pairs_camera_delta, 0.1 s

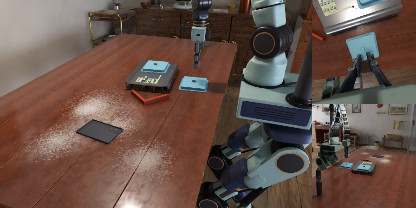R 198 -197 1244, 0 87 50, 24 -49 84, 20. Base. Camera 554, 0 -87 -49

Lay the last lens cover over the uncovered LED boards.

position x=+0 y=+1 z=+1 | base forward=+0 left=+0 turn_left=+0.0
